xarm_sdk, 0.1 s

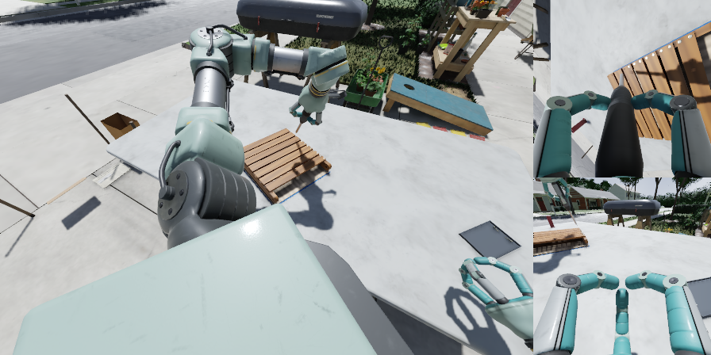R 578 -43 868, 34 93 -14, 79 -36 -50, 10, tips 0 -13 132, 11 7 133, -11 7 132. L 454 553 984, 18 47 -87, 21 -88 -43, 27, tips 0 21 133, 19 -14 133, -18 -10 132. Base. Head 64 50. Camera 58 71 1354, 28 57 -77, 90 -44 0
right.set_servo_cartesian([578.0, -42.7, 868.2, -105.7, -58.6, -6.5])
right.set_gripper_position(62)
right.move_thumb(0.0, -13.3, 132.5)
right.move_index(11.5, 6.9, 133.1)
right.move_middle(-11.2, 6.5, 132.4)
left.set_servo_cartesian([453.8, 553.1, 983.9, -153.6, -14.7, 6.3])
left.set_gripper_position(163)
left.move_thumb(0.0, 21.3, 132.6)
left.move_index(18.8, -13.9, 132.7)
left.move_middle(-17.6, -9.9, 132.0)
base.move(0.0, 0.0, 0.0)
head.move(64.0, 50.4)

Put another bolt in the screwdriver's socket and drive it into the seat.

right.set_servo_cartesian([577.9, -42.9, 867.6, -105.7, -58.6, -6.5])
right.set_gripper_position(63)
right.move_thumb(0.0, -13.5, 133.0)
right.move_index(11.5, 7.1, 133.0)
right.move_middle(-10.7, 6.6, 132.3)
left.set_servo_cartesian([453.2, 552.8, 973.2, -153.4, -14.6, 6.3])
left.set_gripper_position(74)
left.move_thumb(0.0, 7.1, 123.5)
left.move_index(-1.1, 0.9, 115.8)
left.move_middle(-0.3, -1.9, 119.6)
head.move(63.9, 50.4)
